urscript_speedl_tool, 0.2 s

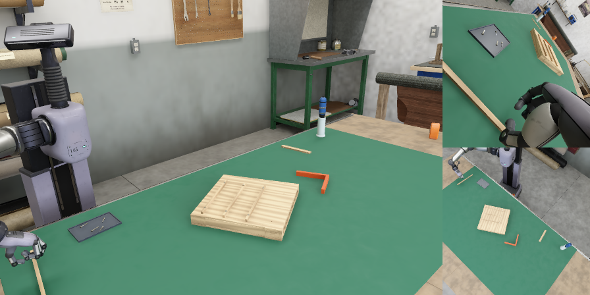R -530 590 737, 1 100 0, 83 0 55, 10, tips 14 24 91, 14 56 92, 5 37 62, -9 34 56. Base. Camera 654, -2 37 93, 100 4 0

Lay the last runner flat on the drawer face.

speedl(in_tool([-0.003, 0.012, 0.106, 0.00, 0.00, -0.02]), a=5)
rq_move(224)
set_thumb([0.000, 0.000, 0.000])
set_index([0.000, 0.000, 0.000])
set_middle([0.000, 0.000, 0.000])
set_ring([0.000, 0.000, 0.000])
set_base([0.000, 0.000, 0.00])
